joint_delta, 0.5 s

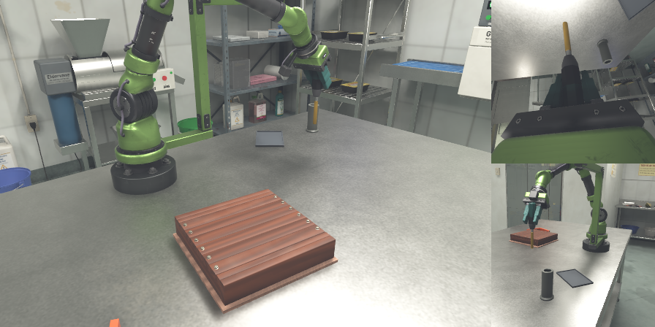R joints -25 22 45 99 0 37 -50, 176 493 226, -8 62 -78, -99 -13 0, 33. Camera 847 -312 432, -72 56 -41, 62 78 -2

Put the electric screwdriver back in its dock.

R306626471303375603507467
